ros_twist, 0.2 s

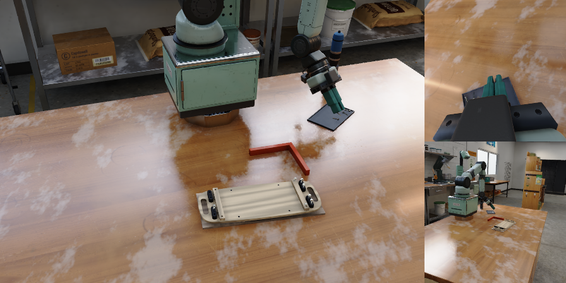R 195 359 824, 63 28 -73, 36 -93 -4, 6. Camera 1178 -361 1541, -77 24 -59, 30 95 0

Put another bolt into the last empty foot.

twist: {linear: {x: 0.132, y: -0.136, z: 0.052}, angular: {x: -0.06, y: 0.44, z: -0.55}}
gripper: {position: 0.004}
